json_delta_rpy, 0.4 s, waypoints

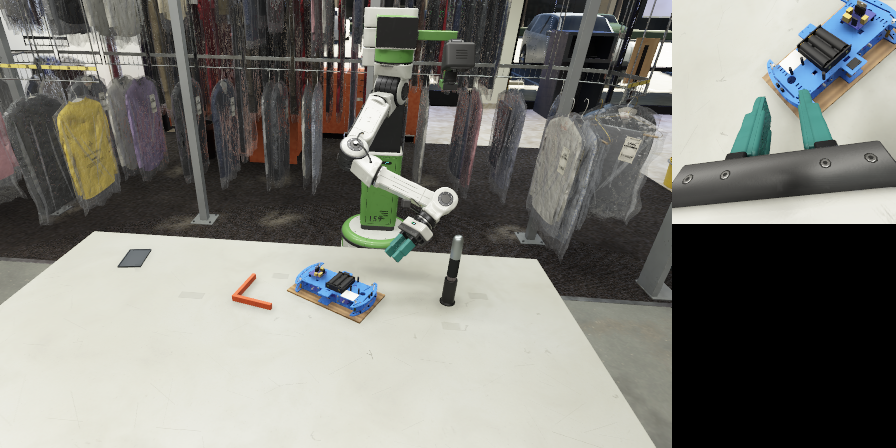R 905 18 156, 46 -64 -61, -86 -49 -13, 32. Base. Camera 1980 -78 810, -88 -7 -46, -8 100 2

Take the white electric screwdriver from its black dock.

{"arm": {"position": {"x": 1.2, "y": 50.3, "z": 80.1}, "rotation": {"roll": 30.2, "pitch": 6.9, "yaw": 4.5}, "grip": 0.50}}
